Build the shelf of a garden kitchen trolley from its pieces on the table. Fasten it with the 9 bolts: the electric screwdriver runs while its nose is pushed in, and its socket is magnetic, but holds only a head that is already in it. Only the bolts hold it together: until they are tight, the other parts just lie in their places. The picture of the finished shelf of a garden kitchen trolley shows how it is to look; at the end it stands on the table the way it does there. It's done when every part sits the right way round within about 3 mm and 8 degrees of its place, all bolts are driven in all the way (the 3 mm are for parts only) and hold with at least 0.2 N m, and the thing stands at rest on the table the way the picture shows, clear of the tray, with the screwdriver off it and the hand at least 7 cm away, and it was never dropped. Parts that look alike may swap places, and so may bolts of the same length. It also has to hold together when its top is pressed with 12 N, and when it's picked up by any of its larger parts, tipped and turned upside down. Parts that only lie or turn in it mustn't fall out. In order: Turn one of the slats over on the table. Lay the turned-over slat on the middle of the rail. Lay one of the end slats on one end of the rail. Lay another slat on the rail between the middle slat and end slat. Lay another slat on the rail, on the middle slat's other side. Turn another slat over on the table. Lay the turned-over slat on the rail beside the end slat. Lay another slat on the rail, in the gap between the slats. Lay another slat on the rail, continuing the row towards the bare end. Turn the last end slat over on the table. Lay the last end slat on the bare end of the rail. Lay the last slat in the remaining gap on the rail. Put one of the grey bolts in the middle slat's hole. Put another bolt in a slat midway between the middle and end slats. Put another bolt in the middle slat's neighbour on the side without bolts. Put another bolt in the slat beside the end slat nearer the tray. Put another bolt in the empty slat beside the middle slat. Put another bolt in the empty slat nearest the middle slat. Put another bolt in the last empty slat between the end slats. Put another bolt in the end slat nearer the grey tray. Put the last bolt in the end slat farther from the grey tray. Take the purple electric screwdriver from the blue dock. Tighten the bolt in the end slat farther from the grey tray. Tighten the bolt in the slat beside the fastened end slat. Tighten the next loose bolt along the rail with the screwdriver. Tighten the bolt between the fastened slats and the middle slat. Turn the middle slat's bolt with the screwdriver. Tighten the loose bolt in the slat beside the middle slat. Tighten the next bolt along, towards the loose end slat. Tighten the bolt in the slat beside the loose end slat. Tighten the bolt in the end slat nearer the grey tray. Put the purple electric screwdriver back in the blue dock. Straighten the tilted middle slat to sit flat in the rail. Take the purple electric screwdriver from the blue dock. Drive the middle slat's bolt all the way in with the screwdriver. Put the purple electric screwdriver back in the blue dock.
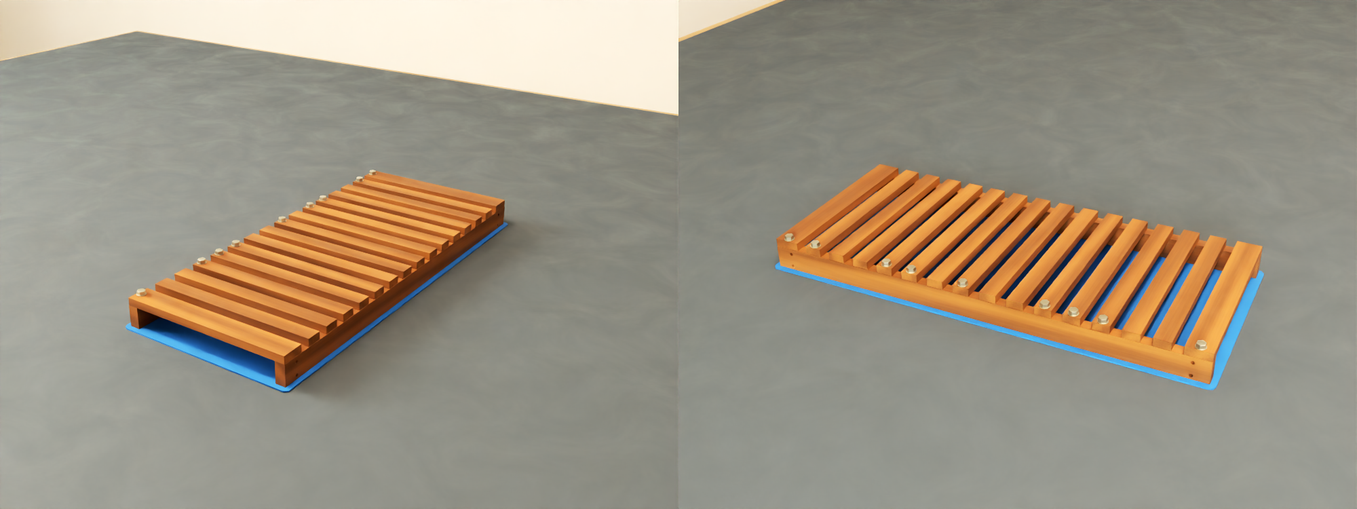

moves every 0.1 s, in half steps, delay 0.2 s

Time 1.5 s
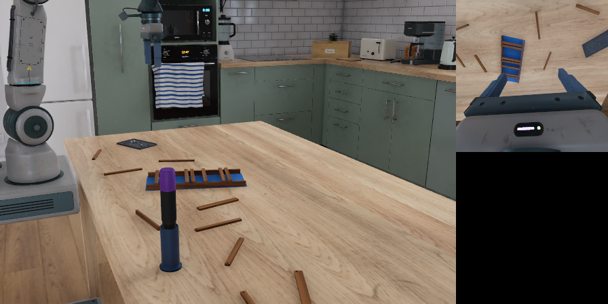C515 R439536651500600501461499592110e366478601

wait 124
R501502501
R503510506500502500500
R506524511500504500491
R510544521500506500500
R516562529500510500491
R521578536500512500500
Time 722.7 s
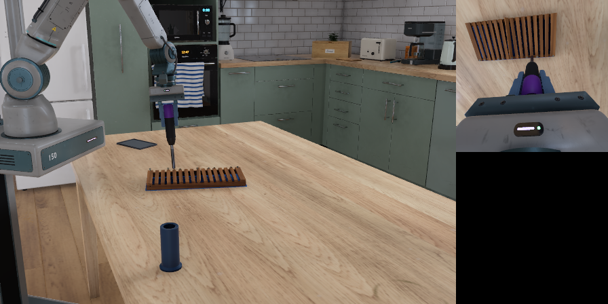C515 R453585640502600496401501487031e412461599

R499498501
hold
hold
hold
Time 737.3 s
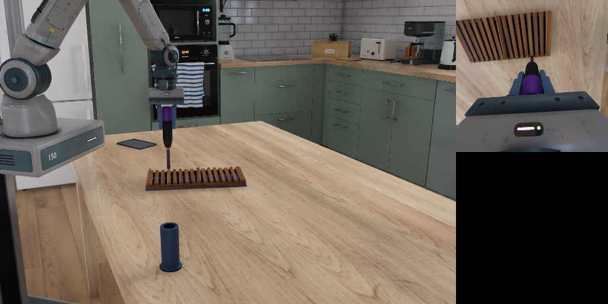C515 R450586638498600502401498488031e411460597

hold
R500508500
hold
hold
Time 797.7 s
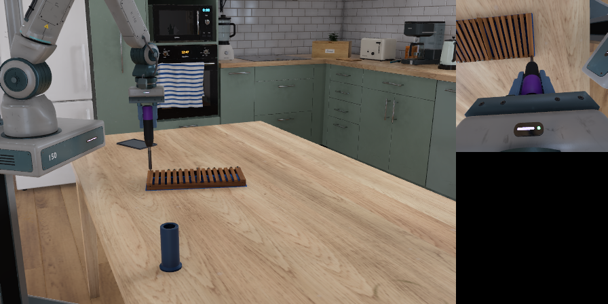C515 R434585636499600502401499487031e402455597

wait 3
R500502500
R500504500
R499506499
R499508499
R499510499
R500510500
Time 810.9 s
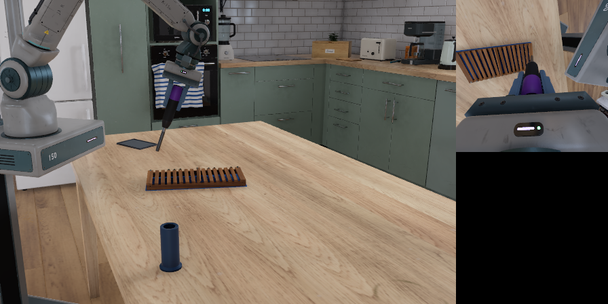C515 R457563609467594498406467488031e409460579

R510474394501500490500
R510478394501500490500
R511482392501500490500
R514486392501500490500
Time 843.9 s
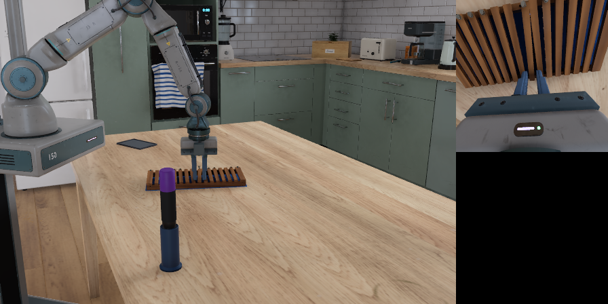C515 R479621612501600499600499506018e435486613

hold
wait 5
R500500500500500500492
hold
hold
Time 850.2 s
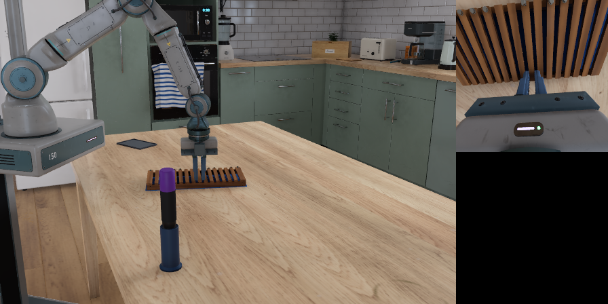C515 R479621612501600499599499511011e435486613

hold
hold
hold
hold
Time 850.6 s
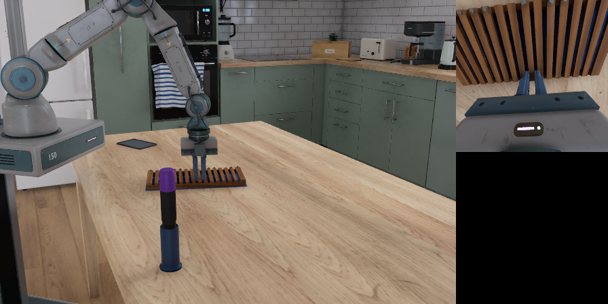C515 R479621612501600499599499511011e435486613

hold
hold
hold
hold
hold
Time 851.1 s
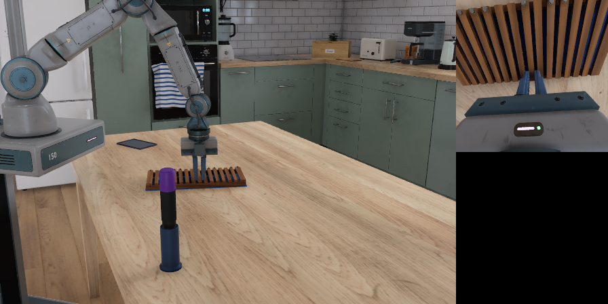C515 R479621612501600499599499511011e435486613

hold
hold
hold
hold
hold
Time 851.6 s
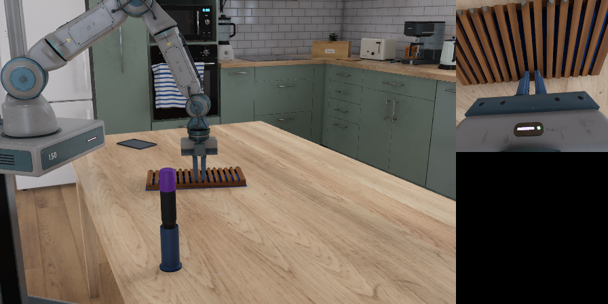C515 R479621612501600499599499511011e435486613

hold
hold
hold
hold
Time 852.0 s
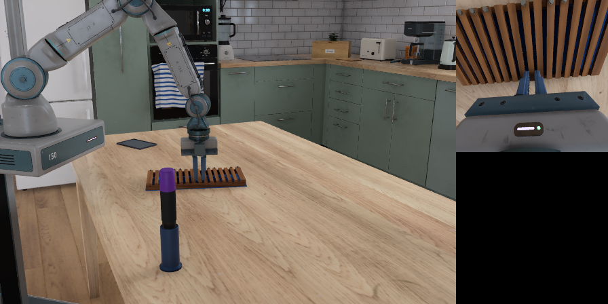C515 R479621612501600499599499511011e435486613

hold
hold
hold
hold
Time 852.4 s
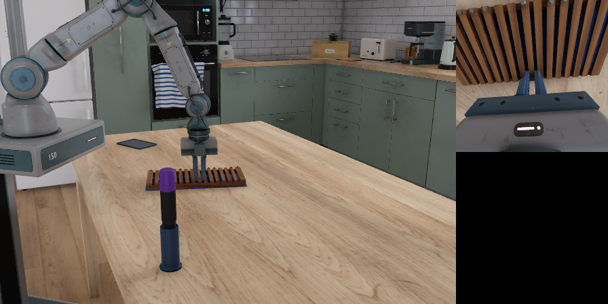C515 R479621612501600499599499511011e435486613

hold
hold
hold
hold
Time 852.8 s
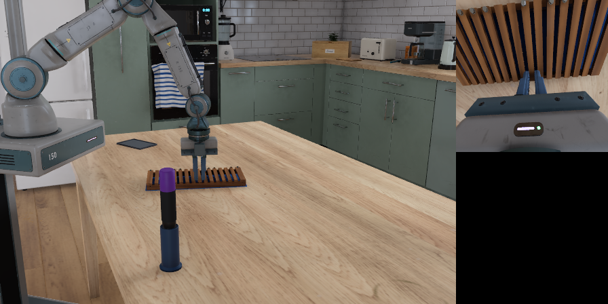C515 R479621612501600499599499511011e435486613

hold
R500500500500498500500
R499500499
hold
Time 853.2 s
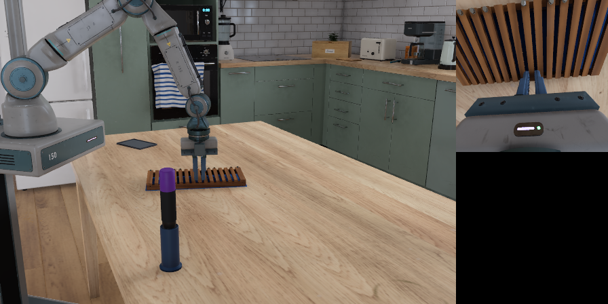C515 R479621612501600499599499512011e435486613

hold
hold
hold
hold
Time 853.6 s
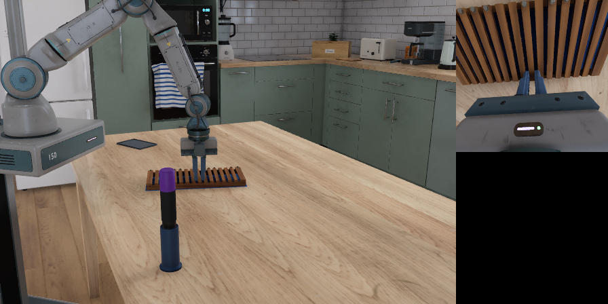C515 R478621612501600499599499512011e435486613

hold
hold
hold
hold
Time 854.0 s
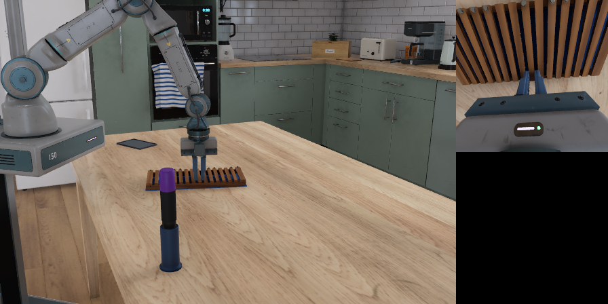C515 R478621612501600499599499512011e435486613

hold
hold
hold
hold
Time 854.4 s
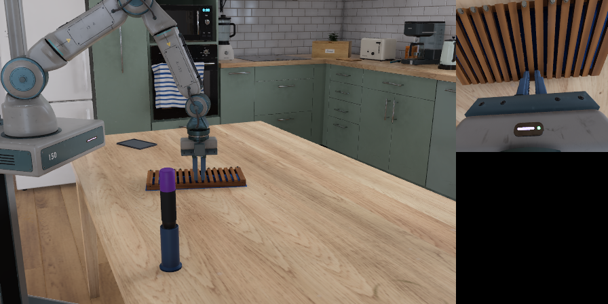C515 R478621612501600499599499512011e435486613

hold
hold
hold
hold
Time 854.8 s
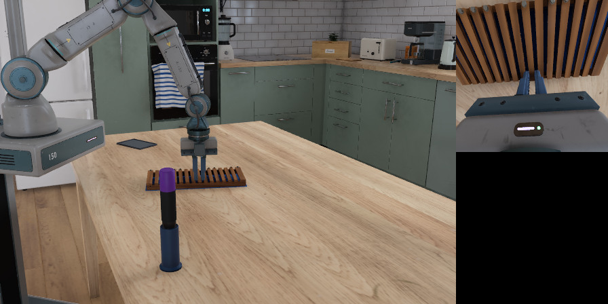C515 R478621612501600499599499512011e435486613

hold
hold
hold
hold
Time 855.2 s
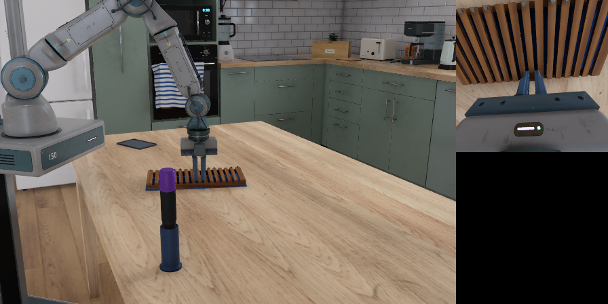C515 R478621612501600499599499512011e435486613

hold
hold
hold
hold
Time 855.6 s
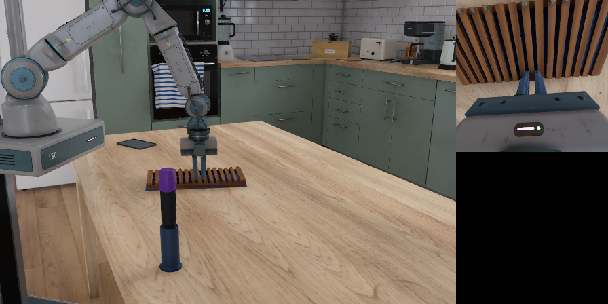C515 R478621612501600499599499512011e435486613

hold
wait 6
R500500500500500500504
hold
hold
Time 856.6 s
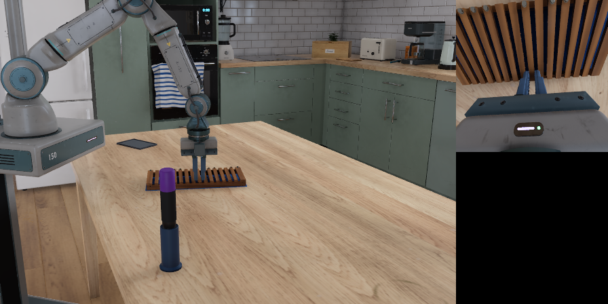C515 R478621612501600499599499512011e435486613

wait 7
R500498500
R500494500
R500494500
R500496500
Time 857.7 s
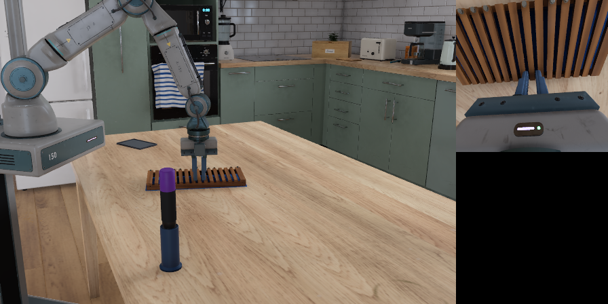C515 R478621612501600499599499512015e435486613

hold
R500500500500500500492
hold
hold
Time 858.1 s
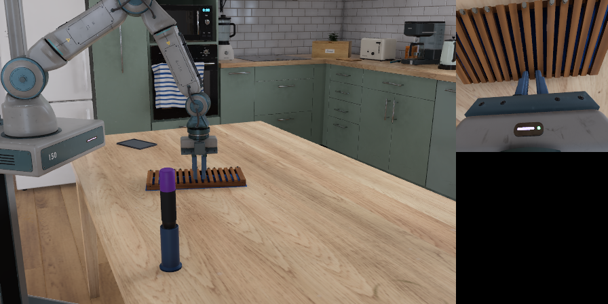C515 R478621612501600499599499512009e434486613

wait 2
R500504500
R500508500
R500510500
R500508497
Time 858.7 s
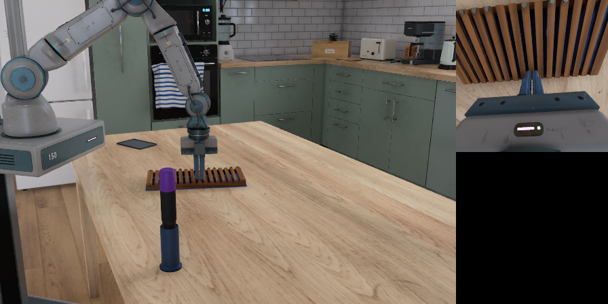C515 R478621612501600499599499512003e435486613

hold
hold
hold
hold
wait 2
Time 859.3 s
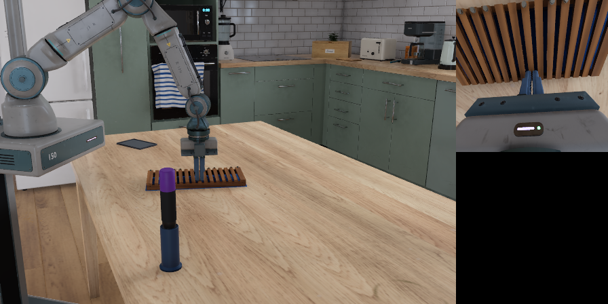C515 R478622612501600499599499512003e435486613

hold
hold
R499506499500500500500
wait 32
R500504500
R500502500
R501498499
R501494499
R500488500500500500506
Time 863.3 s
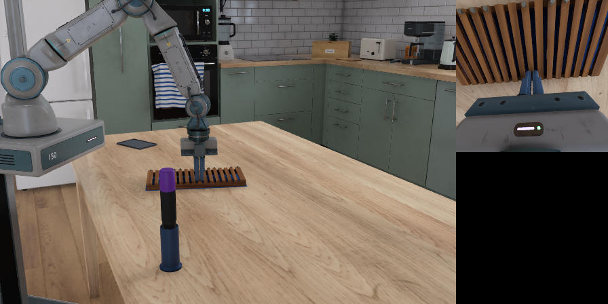C515 R478622612501600499599499512003e435486613

R499482504
R499474513500500500514
R498468520
R496466524500498500508
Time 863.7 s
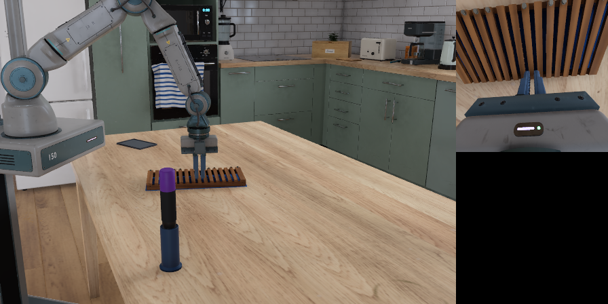C515 R479619613501600499599499512021e433484614

R495472523
R498482517
R499492507
R500498500
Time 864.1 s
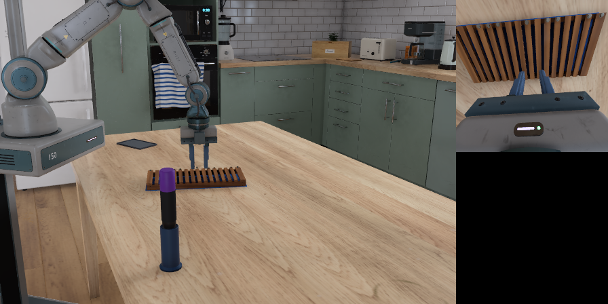C515 R478612617502600499599499513030e429480616

hold
R500500500
hold
hold
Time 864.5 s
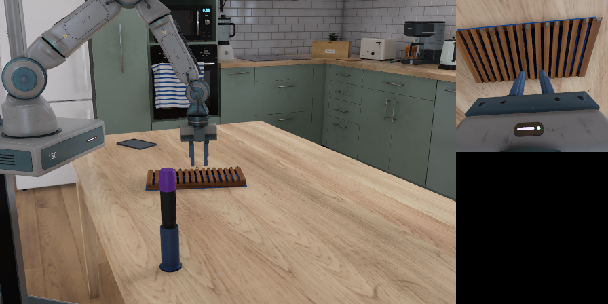C515 R478612618501600499599499513030e429480616

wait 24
R500494492500496500500
R498488479500488500505
R498474462500478500500
R497462448500466500500
R497450431500456500500
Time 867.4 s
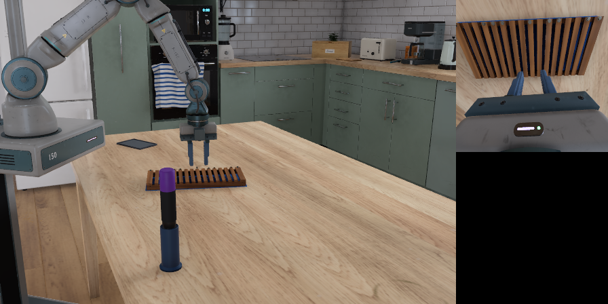C515 R478609614501600499598499522035e428477613

R495444418500448500500
R495442412501444501500
R495444412501442501503
R495446412500442500500
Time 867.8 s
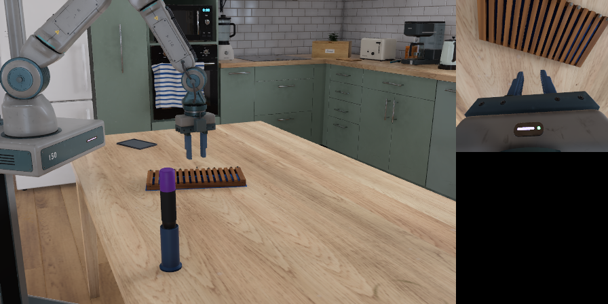C515 R477598598502600500583498555035e423469599

R496448411500442500500
R496450411499442501500
R498452410499440501505
R496454408500440500500
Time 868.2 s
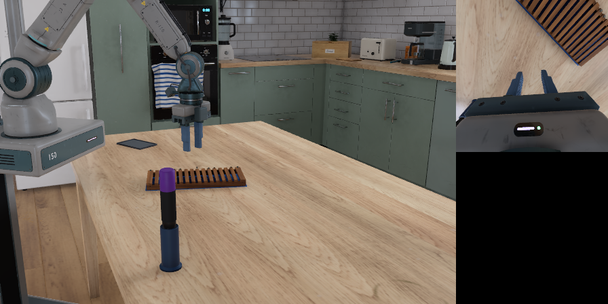C515 R475587579501600501553499585038e415464585

R496456405500440500500
R496462402500440500500
R495466404500440500504
R492472401500440500500
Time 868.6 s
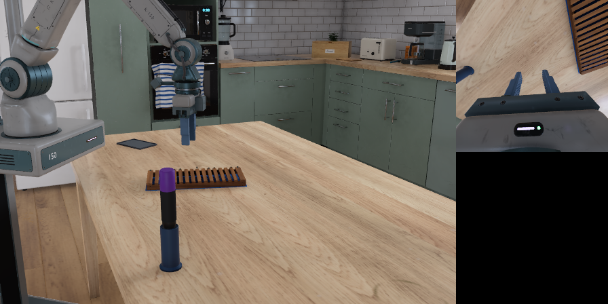C515 R474577559501600501511499599043e409461573

R493474397500440500500
R493478397500442500500
R495478398500444500504
R495480398499446499500
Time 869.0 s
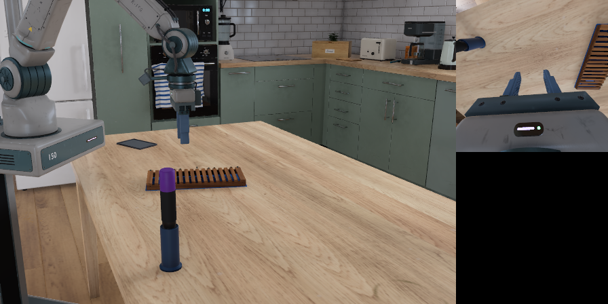C515 R472572538501600502468498595047e404463561

R495482395497446500500
R495486395499448501500
R496490394500452500505
R497492395500454500500
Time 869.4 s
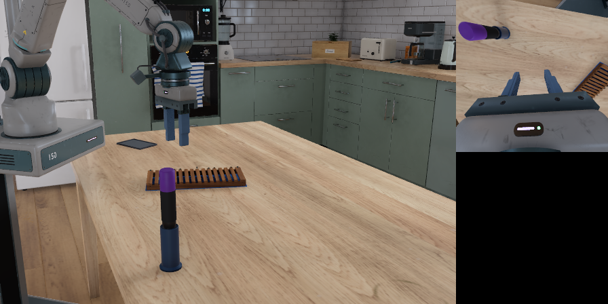C515 R470568516500600501434499575051e402467550

R496492397500456500500
R498494410499460499500
R498496421499466499500
R499496443500474500500
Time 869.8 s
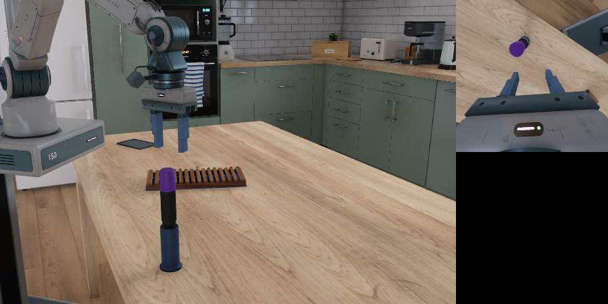C515 R469566494499600501414499550056e401475538

R499498463500484500500
R500498483
hold
R500500500
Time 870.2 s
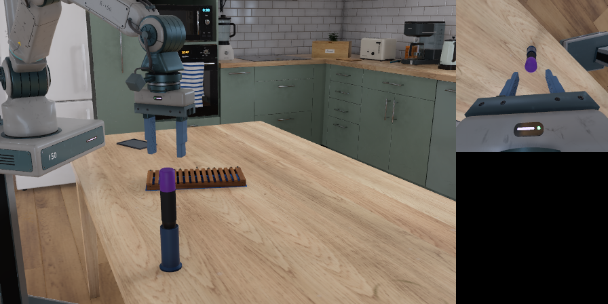C515 R469565485499600501408499538056e401480533

hold
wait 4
R500504500
R500508500500498500500
R501520499
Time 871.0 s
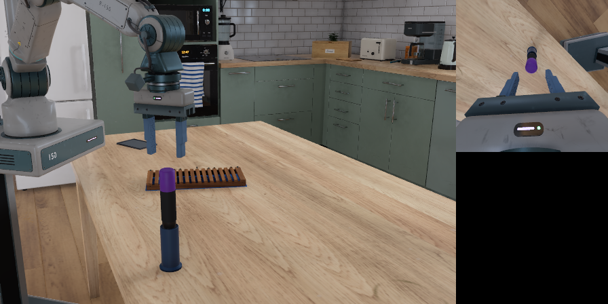C515 R469565485499600501408499539056e401480533

R500532497500500500497
R500544497
R501552499500500500495
R503560500
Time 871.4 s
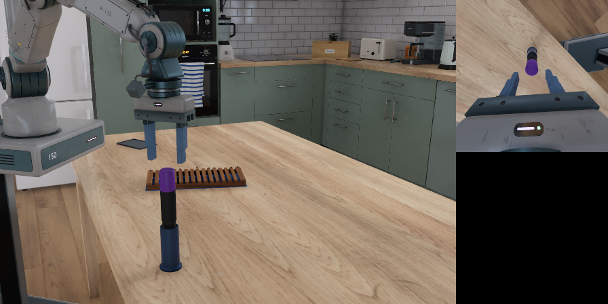C515 R469571485499600501408499538053e402482532

R500564500500500500497
R500560500
R501552501
R501540501
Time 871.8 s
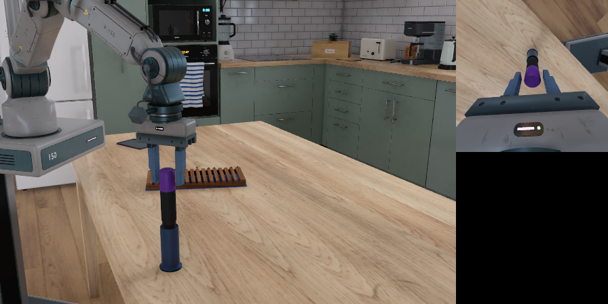C515 R469583485499600502408499538045e405488529

R499526501
R499512501
R500504500499500499503
hold
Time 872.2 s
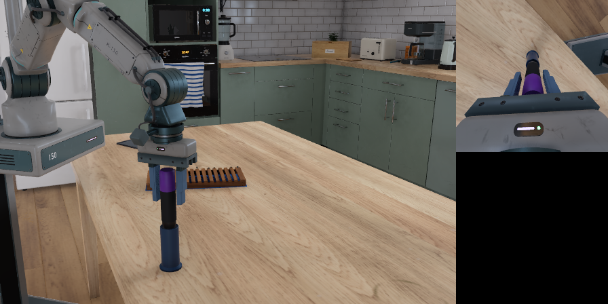C515 R469591485499600502408499538045e406490528

R500498500500500500496
R500498500500500500460
R500500500500500500460
R503500500500500500490
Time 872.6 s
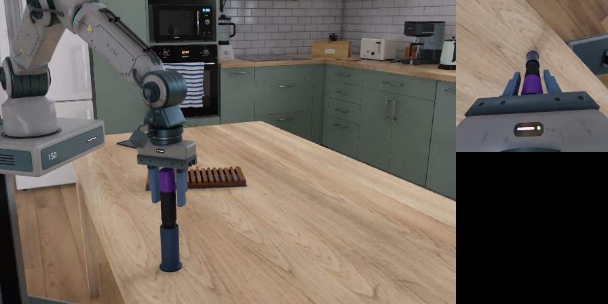C515 R469591485499600501408499538032e406490528

R503500500500500500490
R501500499499500499490
hold
hold
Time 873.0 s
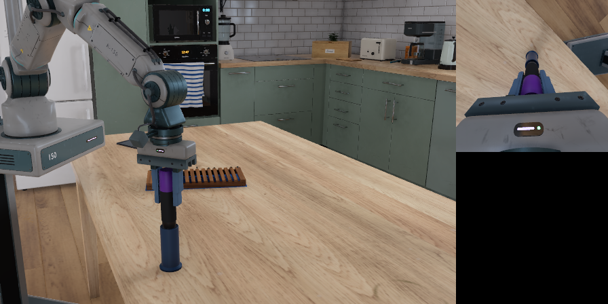C515 R469591485499600501408498538032e406490528

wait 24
R501496499
R501486499
R501468499
R500448500
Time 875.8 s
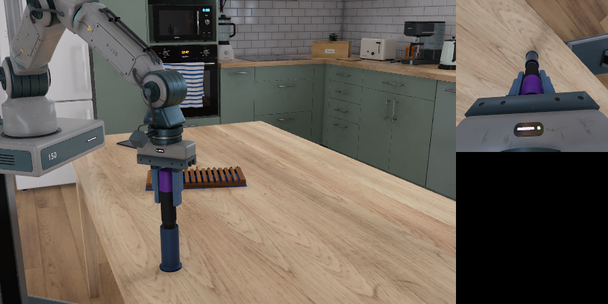C515 R469591485499600501408499538032e406490528

R499432499
R499420499
R499420504
R499426516
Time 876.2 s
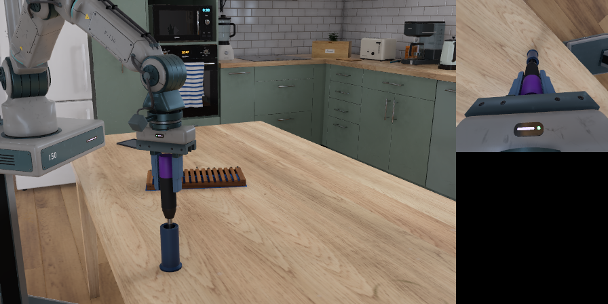C515 R469580485500600501408499538032e403484531

R499438533499498501500
R499452554499496501500
R499468576496494502500
R498482592496494502500
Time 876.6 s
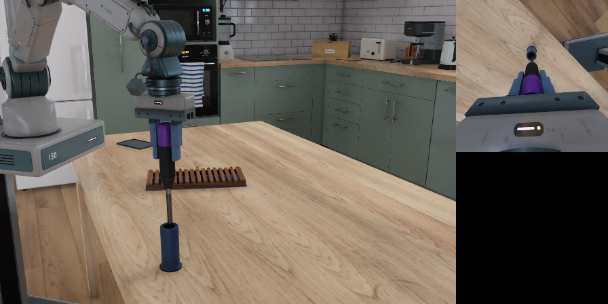C515 R469565489499600500407499537032e400476537

R497488602494494503500
R497492602494494503500
R498492603496492502500
R498494606496492502500
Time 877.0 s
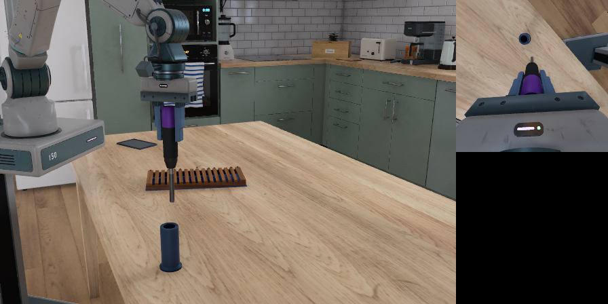C515 R469562509498600496406500533032e398466549

R498492606494492503500e491472550
R498492606494492503500
R497494605493492502500
R497496605493492502500
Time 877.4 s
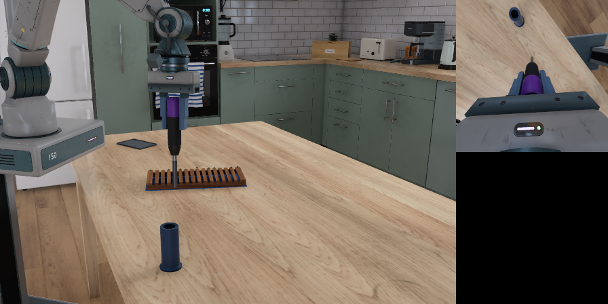C515 R468561531497600492404499528032e397459560

R496498603493490502500
R495500601493490502500
R497502602492490503500
R498502603492490503500
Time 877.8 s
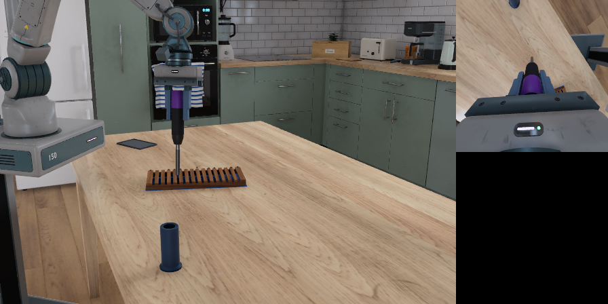C515 R468561553497599486402500521032e396455570

R498506603493490502500
R498510603493490502500
R498514603492490500500
R498518603492490500500
